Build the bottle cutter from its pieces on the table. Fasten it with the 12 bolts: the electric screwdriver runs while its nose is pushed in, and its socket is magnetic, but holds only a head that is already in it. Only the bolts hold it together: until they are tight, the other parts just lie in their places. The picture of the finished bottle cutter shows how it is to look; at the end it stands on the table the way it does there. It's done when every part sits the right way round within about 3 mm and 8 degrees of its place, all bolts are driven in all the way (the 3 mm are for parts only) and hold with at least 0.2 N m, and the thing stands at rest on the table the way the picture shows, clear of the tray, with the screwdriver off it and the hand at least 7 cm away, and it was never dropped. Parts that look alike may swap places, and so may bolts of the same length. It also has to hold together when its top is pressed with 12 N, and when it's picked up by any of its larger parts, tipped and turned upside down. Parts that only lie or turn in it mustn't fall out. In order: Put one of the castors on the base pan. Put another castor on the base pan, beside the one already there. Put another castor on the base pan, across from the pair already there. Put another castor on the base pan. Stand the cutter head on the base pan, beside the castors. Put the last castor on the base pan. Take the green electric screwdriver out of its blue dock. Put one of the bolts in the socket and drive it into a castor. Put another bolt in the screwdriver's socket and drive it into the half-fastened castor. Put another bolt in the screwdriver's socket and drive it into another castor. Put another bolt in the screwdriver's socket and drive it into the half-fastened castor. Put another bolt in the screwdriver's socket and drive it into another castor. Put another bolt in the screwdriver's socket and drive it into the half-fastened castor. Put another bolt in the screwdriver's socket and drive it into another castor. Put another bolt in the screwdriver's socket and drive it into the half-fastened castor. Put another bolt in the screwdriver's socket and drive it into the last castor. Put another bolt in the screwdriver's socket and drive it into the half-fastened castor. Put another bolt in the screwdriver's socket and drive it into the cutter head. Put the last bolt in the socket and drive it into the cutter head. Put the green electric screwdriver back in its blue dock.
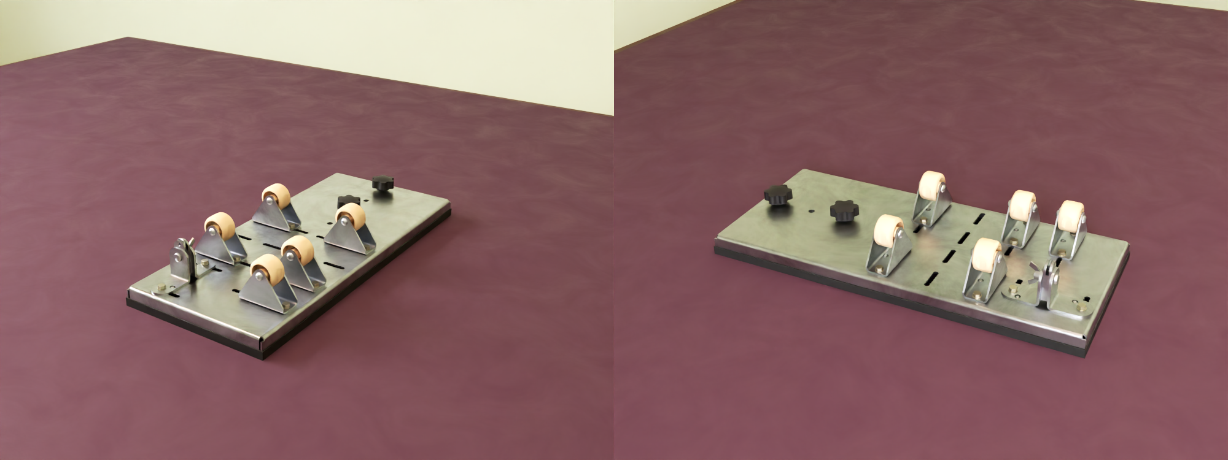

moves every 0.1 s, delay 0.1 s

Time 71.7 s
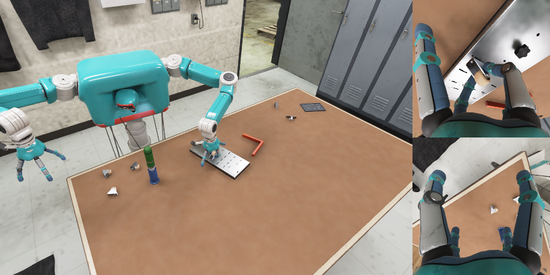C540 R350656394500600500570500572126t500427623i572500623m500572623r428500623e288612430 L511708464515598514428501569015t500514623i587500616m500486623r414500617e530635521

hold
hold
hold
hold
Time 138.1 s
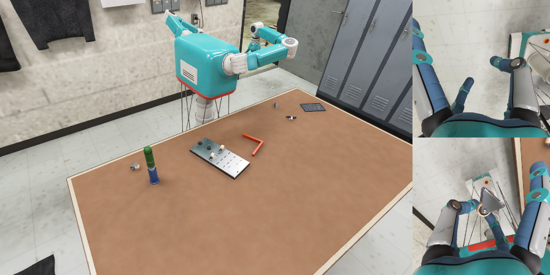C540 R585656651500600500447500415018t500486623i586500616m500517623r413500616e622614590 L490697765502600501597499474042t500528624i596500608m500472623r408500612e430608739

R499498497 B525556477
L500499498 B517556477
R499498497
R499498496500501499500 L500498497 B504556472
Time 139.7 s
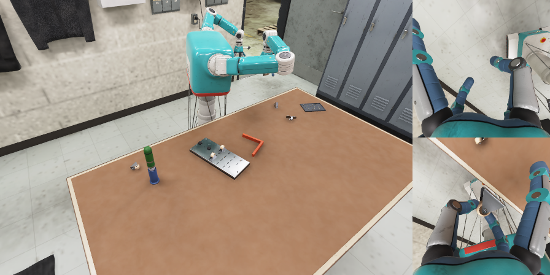C540 R595656604500600500410500457018t500486623i586500616m500517623r412500616e598614532 L575697751502600500568499426042t500528624i596500608m500472623r408500612e511610766

R502499496500499500500 L494498497500498500500 B493529447
R502499497 L496499496 B494527445
R501498497500499500500 L497499496 B494525449
R501498499500498500500 L495499499500499500500 B495523455
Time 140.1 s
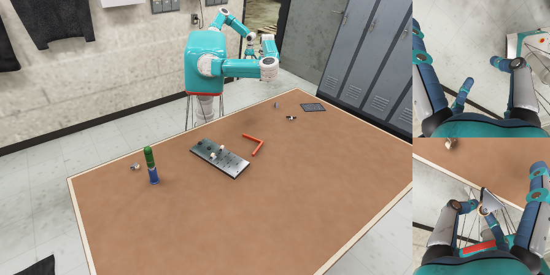C540 R587656586501600500403500474018t500486623i586500616m500517623r412500616e576614516 L594697735502600499553498416042t500528624i596500608m500472623r408500612e536610764

R502499501500498500500 L492498502500498499500 B496521463
R503499505500497500500 L489499507500497500500 B497519471
R504498506500497500500 L488499508500497500500 B498518478
R505498507499497500500 L487498509500496500500 B499517487
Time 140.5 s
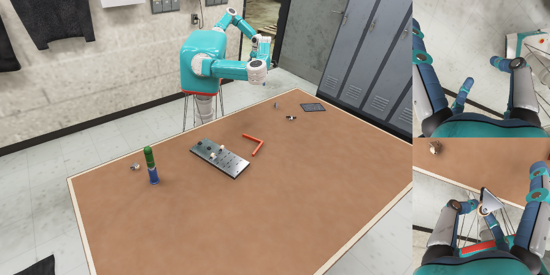C540 R582656578500600500402500483018t500486623i586500616m500517623r412500615e561614509 L602697725502600499546499411042t500528624i596500608m500472623r408500612e548609761

R504498509499496500500 L486498511500496500500
R503498509500496500500 L487498510500497500500
R502498505 L491499507500498500500
R501499502 L495499504
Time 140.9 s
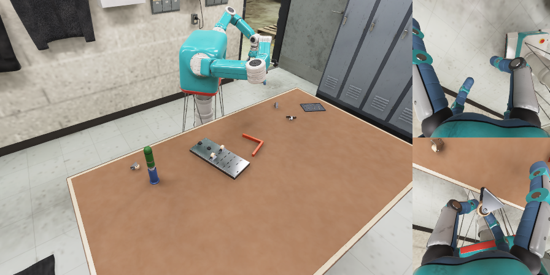C540 R583656580500600499402500479018t500486623i586500616m500517623r412500615e561614512 L599697728502600499548499413042t500528624i596500608m500472623r408500612e544607762

R500499502500499499500 L497499502
L497498501500499500500
R499498501 L497498501
R500498501
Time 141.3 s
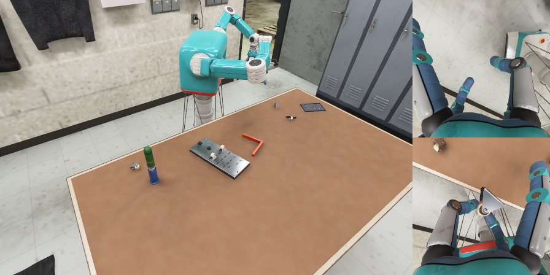C540 R583656581501600499402501478018t500486623i586500616m500517623r412500615e561614513 L598697728501600499549499413042t500528624i596500608m500472623r408500612e543607762

L499499501
hold
R499499500 B500500500
hold
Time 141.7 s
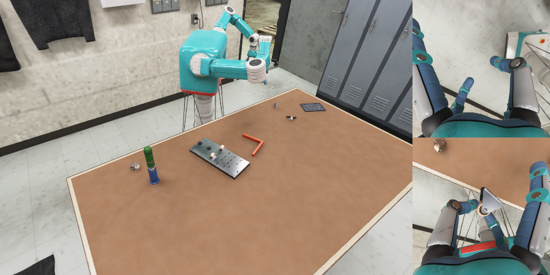C540 R583656581501600499402501478018t500486623i586500616m500517623r412500615e562614513 L597697729501600499550499413042t500528624i596500608m500472623r408500612e543606762

R499500497500502500500
R499503488500507500500
R498508478500513500500 L500498499
R498514468500520500500
